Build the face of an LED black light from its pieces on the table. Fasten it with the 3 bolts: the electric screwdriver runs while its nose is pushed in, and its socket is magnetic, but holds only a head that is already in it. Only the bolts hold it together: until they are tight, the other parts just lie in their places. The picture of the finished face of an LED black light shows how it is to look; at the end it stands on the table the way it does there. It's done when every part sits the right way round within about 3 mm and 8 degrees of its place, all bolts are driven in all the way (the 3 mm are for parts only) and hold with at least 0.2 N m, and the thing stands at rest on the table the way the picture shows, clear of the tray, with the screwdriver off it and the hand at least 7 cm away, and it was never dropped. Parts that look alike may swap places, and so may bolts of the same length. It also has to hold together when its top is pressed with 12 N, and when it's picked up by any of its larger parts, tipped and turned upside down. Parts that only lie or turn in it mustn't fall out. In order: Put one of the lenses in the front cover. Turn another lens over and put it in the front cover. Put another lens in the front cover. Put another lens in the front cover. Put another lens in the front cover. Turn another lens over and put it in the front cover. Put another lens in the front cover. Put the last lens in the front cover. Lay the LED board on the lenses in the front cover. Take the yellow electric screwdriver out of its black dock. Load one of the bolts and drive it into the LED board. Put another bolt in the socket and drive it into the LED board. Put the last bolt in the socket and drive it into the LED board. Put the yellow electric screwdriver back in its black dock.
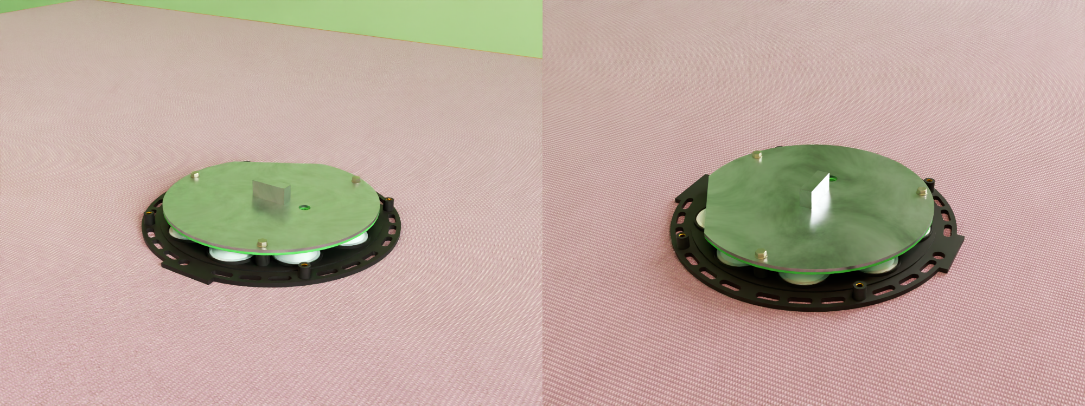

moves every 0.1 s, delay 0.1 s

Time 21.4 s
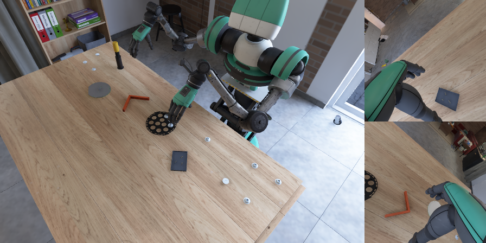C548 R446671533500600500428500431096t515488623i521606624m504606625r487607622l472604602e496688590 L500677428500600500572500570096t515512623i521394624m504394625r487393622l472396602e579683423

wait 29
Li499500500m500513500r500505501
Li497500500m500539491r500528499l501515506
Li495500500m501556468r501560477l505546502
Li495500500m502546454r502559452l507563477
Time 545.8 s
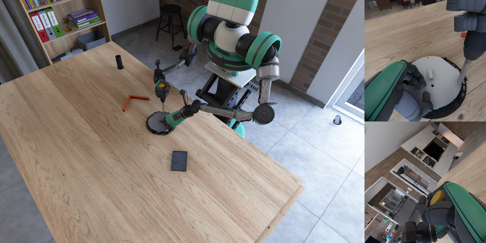C548 R487697482579488440439491421000t536564602i520535571m506534570r491531565l478530562e508722599 L482745474473587542584500554003t517466606i518440608m506456574r490460566l479461560e599698446

Rm499510489
hold
Rr499513487
hold
Rl500511484
Rm500510489
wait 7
Rm501510489
hold
Rr499513488
hold
hold
Ri501509485m500510489
hold
hold
hold
Rr499512487
Ri502509485
hold
hold
Rm499510489
hold
R500498501
R498498502l500510483
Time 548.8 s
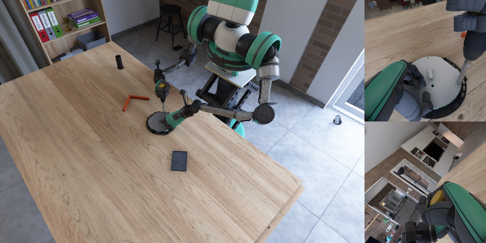C548 R487697482579487440439491421000t536564602i519535571m505534570r491531565l478530562e509722599 L482745474473587542584500554003t517466606i518440608m506456574r490460566l479461560e599698446

Rm500510489
hold
R500500500
hold
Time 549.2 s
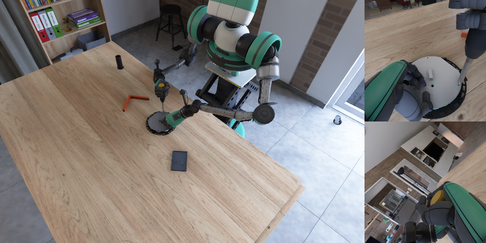C548 R486697482579487440439491421000t536564602i519535571m505534570r491531565l478530562e508722599 L482745474473587542584500554003t517466606i518440608m506456574r490460566l479461560e599698446

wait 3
R501500500
hold
R500500501
Rl500511484
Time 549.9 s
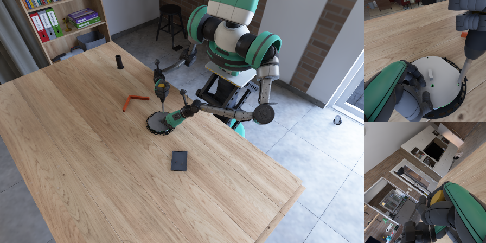C548 R486697482579488441439491421000t536564602i519535571m505534570r491531565l478530562e508722599 L482745474473587542584500554003t517466606i518440608m506456574r490460566l479461560e599698446

R499501500m501510489
hold
R500499500
R500500500
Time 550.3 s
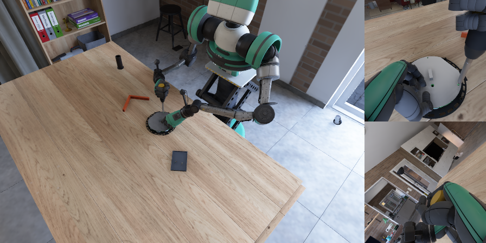C548 R486697482579488440439491421000t536564602i520535571m506534570r491531565l478530562e508722599 L482745474473587542584500554003t517466606i518440608m506456574r490460566l479461560e599698446

hold
Rm500510489
hold
hold
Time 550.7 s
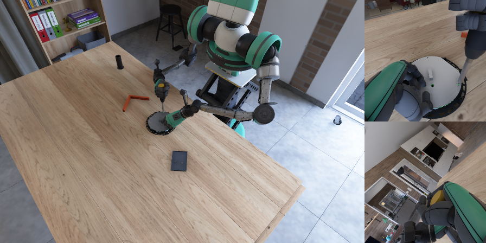C548 R486697482579488440439491421000t536564602i520535571m506534570r491531565l478530562e508722599 L482745474473587542584500554003t517466606i518440608m506456574r490460566l479461560e599698446

hold
hold
hold
Rm499510489
Ri502509486
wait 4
